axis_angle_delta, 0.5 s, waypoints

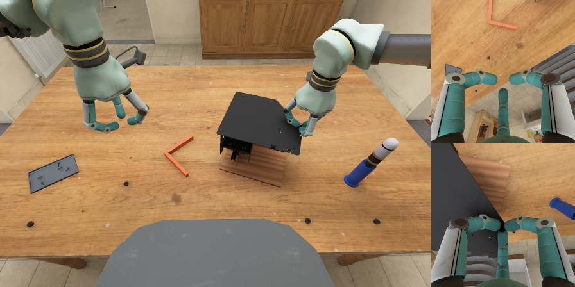R 504 -252 197, 0 0 -100, -63 -78 0, 9, tips 0 -14 131, 10 6 130, -11 6 130. L 428 201 302, 0 0 -100, -13 -99 1, 23, tips 0 20 133, 17 -10 132, -17 -10 132. Base. Camera 103 -1 622, 63 -1 -77, -1 -100 0

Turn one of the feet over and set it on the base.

right position: 0.0 0.0 -0.4; gripper: 0.0; thumb: 0.0 0.2 -0.1; index: -0.2 -0.2 -0.1; middle: 0.4 -0.2 -0.2
left position: 0.0 0.0 0.0; gripper: 2.4; thumb: 0.0 -0.1 0.0; index: -0.1 0.0 -0.1; middle: 0.0 -0.1 -0.1
